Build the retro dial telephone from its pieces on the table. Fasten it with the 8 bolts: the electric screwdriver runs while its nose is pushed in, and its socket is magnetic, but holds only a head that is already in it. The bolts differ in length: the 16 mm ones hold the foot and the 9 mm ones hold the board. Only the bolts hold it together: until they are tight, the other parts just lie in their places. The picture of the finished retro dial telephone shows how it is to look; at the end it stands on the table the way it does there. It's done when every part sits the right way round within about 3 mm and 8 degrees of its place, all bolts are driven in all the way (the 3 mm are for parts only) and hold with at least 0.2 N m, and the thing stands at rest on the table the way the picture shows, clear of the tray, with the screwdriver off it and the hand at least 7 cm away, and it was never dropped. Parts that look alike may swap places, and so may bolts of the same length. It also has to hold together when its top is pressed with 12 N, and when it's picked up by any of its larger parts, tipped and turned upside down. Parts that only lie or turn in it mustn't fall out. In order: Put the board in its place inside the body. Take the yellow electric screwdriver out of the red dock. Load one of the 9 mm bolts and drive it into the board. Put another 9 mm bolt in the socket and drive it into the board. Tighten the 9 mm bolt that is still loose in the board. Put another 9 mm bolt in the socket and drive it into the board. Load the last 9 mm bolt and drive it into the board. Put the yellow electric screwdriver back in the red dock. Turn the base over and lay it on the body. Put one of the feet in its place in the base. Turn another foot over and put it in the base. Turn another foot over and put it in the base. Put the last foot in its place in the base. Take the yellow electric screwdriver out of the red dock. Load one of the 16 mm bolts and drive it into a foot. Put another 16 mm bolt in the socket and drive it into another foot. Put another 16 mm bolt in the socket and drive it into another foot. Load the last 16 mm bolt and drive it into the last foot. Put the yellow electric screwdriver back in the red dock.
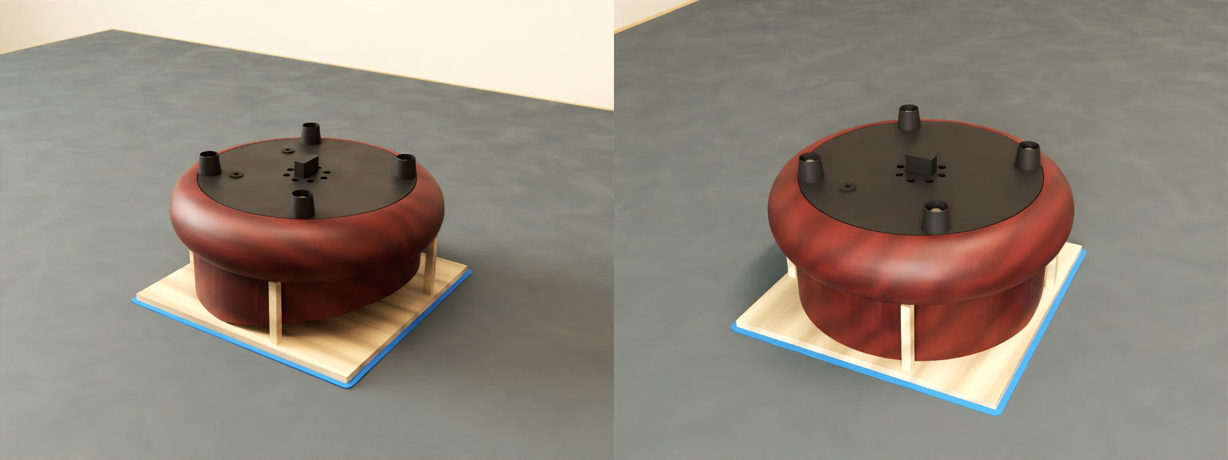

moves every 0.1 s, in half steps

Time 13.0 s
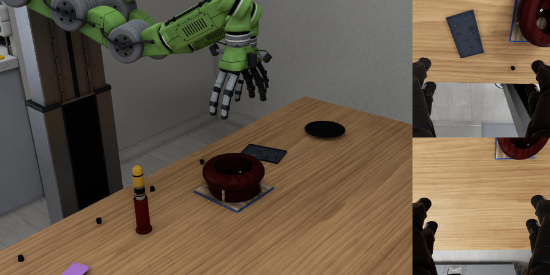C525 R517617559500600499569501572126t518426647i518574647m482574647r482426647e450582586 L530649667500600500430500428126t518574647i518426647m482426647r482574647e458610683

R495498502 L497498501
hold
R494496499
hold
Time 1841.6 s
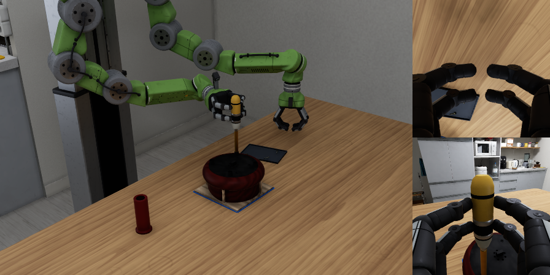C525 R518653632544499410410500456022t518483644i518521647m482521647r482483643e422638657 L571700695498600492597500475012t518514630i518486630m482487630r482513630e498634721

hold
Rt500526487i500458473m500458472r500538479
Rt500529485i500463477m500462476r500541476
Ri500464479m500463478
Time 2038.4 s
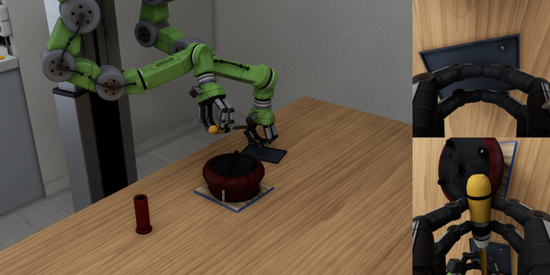C525 R507672645525581447425551542022t518480645i518518644m482518645r482480645e419633654 L541704674495600500418495557000t518506630i518495630m482495629r482505630e481627716

R519464482472480503500i499464480 L479498508507420503500
R516464479470480504500i499464480m499462477r499540476 L481500509507422503500r500488493
R516466479470480504500i499464480m499462477r499540476 L479500508506422505500e496496505
R517468477469482506500i499464480m499462477r499540476 L478498510508420506500
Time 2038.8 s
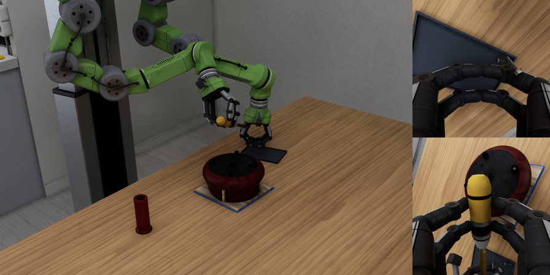C525 R511664640531568434418554518022t518480645i518518644m482518644r482480645e420634655 L536704675491600501400491501000t518506630i518495630m482495629r482505630e479625717

R515466476471482507500i499464480m499462477r499540476 L478498510509420504500e494500504
R513464475470484508500i499464480m499462477r499540476 L479498508509422504500e491508505
R513466475468484508500i499464480m499462477r499540476e502500501 L479498508511422505500
R515466476468486508500i499464480m499462477r499540476 L481498509511420505500e494506504
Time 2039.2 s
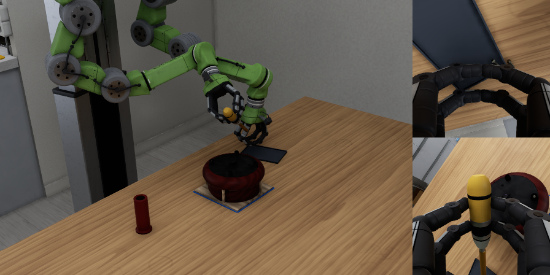C525 R515657634536554424414550495022t518480645i518518644m482518644r482480645e421635655 L532704677487599501419490443000t518506630i518495630m482495629r482505630e477625719

R513468475467486509500i499464480m499462477r499540476e503498499 L479500508514420504500e490516507
R512470473466488511500i499464480m499462477r499540476 L478502510514422504500e490512507
R515466472467488509500i499464480m499462477r499540476 L481496509512430503500
R515474472469488510500t501527487i499464480m499462477r499540476 L480502511511438505500e493504506
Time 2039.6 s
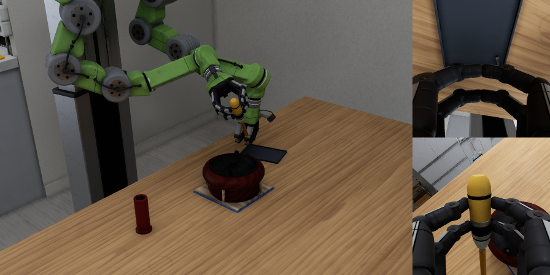C525 R519650628539537416411538476022t518480645i518518644m482518644r482480645e422635655 L527704679483598502464495407000t518506630i518495630m482495629r482505630e475626720

R514472469466490511500i499464480m499462477r499540476 L486498507510452502500
R513472466466492511500i499464480m499462477r499540476 L491498505506470501500
R515474465466494511500i499464480m499462477r499540476 L495498502504484502500
R515478467466494511500i499464480m499462477r499540476
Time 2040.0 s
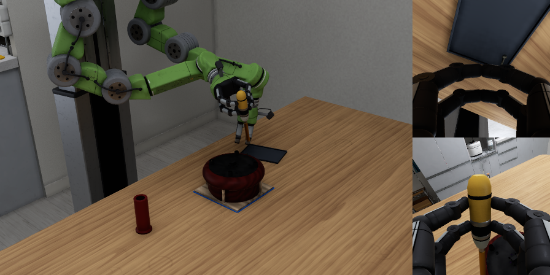C525 R523643620541519411410522463022t519480645i518518644m482518644r482480645e423637654 L525704681481598502490500401000t518506630i518495630m482495629r482505630e474626721

R514486469468496512500i499464480r499540476
R512496468471496511500i499464480r499540476
R508508473476498509500i499464480r499540476
R504516480482498507500i499464480m499462478r499540476
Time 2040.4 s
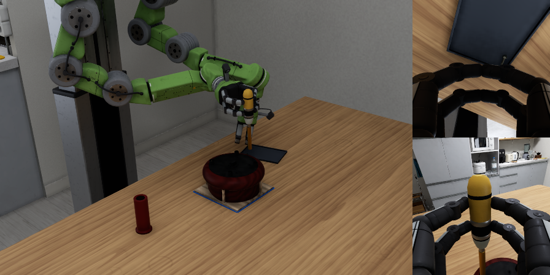C525 R526642613542504410409505458022t519480645i518518644m482518644r482480645e424638653 L525704681481598502490500401000t518506630i518495630m482495629r482505630e474626721

R501516487489498504500i499464480m499462478r499540476
R498514495i499464480m499462478r499540476
R496508498498500499500i499464480r499540476
Ri499464480r499540476
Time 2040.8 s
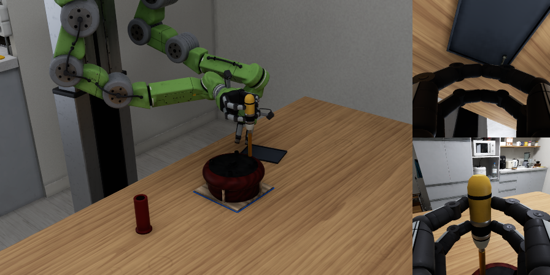C525 R527645612543500410410500457022t519480645i518518644m482518644r482480645e424639653 L525704681481598502490500401000t518506630i518495630m482495629r482505630e474626721

R497498501i499464480r499540476
Ri499464480r499540476
Ri499464480m499462478
Ri499464480
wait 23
Rt499526488
hold
hold
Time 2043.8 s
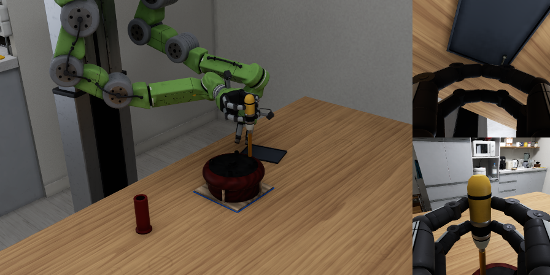C525 R527645612543500410410501457022t518480645i518518644m482518644r482480645e424639653 L525704681481598502490500401000t518506630i518495630m482495629r482505630e474626721

hold
Rt500527487
hold
hold
hold
hold
hold
hold
hold
hold
hold
hold
hold
hold
hold
hold
hold
hold
hold
hold
hold
hold
hold
hold
Ri499464480
Ri499464480m499462478r499540476
Ri499464480m499462478r499540476
Ri499464480m499462478r499540476
Rt501527487i499464480m499462478r499540476
Ri499464480m499462478r499540476
Ri499464480m499462478r499540476
Ri499464480m499462478r499540476
Ri499464480m499462478r499540476
Ri499464480m499462478r499540476
Ri499464480m499462478r499540476
Ri499464480m499462478r499540476
Ri499464480m499462478r499540476
Ri499464480m499462478
Ri499464480
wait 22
Rt499526487
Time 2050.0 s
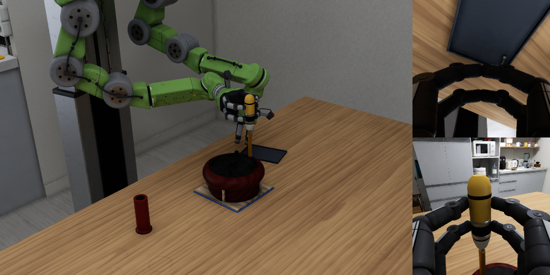C525 R527645612543500410410501457022t519480645i518518644m482518644r482480645e424639653 L525704681481598502490500401000t518506630i518495630m482495629r482505630e474626721

hold
hold
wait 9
Rt501527487
hold
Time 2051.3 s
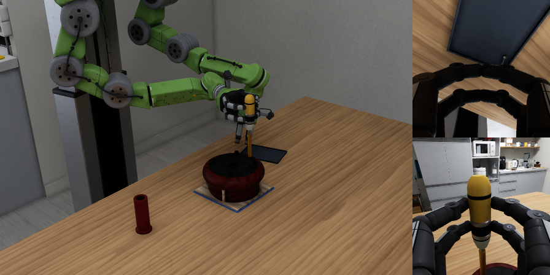C525 R527645612543500410410501457022t518480645i518518644m482518644r482480645e424639653 L525704681481598502490500401000t518506630i518495630m482495629r482505630e474626721

hold
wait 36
Rt499526487
hold
Rr500540475
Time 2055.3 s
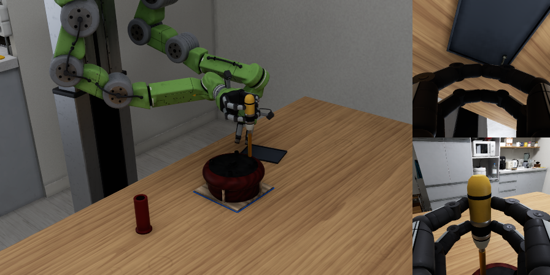C525 R527645612543500410410501457022t518479645i518518644m482518644r482480645e424639653 L525704681481598502490500401000t518506630i518495630m482495629r482505630e474626721

hold
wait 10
Rt501527487
hold
hold
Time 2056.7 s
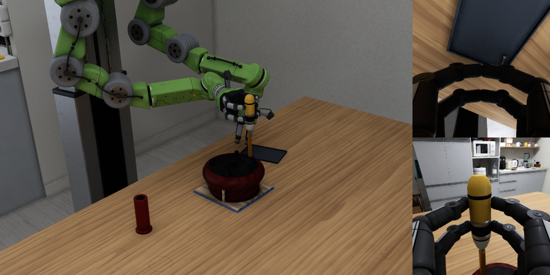C525 R527645612543500410410501457022t519480645i518518644m482518644r482480645e424639653 L525704681481598502490500401000t518506630i518495630m482495629r482505630e474626721

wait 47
Rt499527487
hold
hold
hold
hold
hold
hold
hold
hold
hold
hold
hold
hold
hold
hold
Rt501527487
hold
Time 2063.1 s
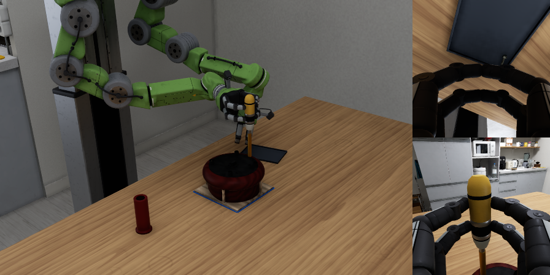C525 R527645612543500410410501457022t518480645i518518644m482518644r482480645e424639653 L525704681481598502490500401000t518506630i518495630m482495629r482505630e474626721

hold
hold
hold
hold
hold
hold
hold
hold
hold
hold
hold
hold
hold
hold
hold
hold
hold
hold
hold
hold
hold
hold
hold
Rm500463479
hold
hold
hold
hold
hold
hold
hold
hold
hold
hold
hold
hold
hold
hold
hold
hold
hold
Rt499527487
hold
hold
Rt500527487
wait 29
Rt501527487
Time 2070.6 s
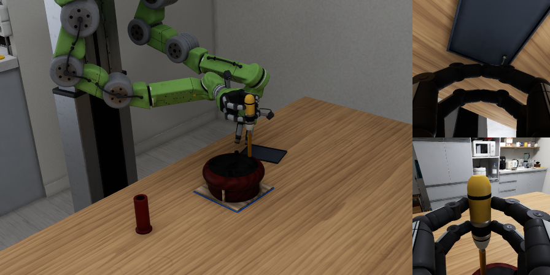C525 R527645612543500410410501457022t518480645i518518644m482518644r482480645e424639653 L525704681481598502490500401000t518506630i518495630m482495629r482505630e474626721

hold
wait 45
Rt499527487
hold
hold
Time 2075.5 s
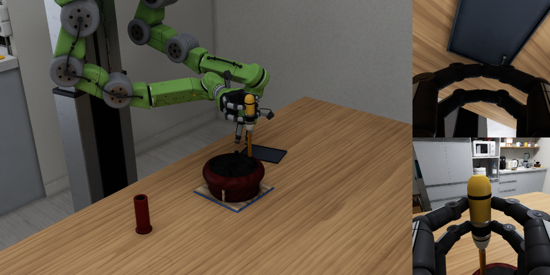C525 R527645612543500410410501457022t518480645i518518644m482518644r482480645e424639653 L525704681481598502490500401000t518506630i518495630m482495629r482505630e474626721

Rt500527487r500540476
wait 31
Rt501527487i499464480
Ri499464480m499463479
Ri499464480m499463479r499540476
Ri499464480m499463479
Ri499464480m499463479
Ri499464480m499463479 L498500499
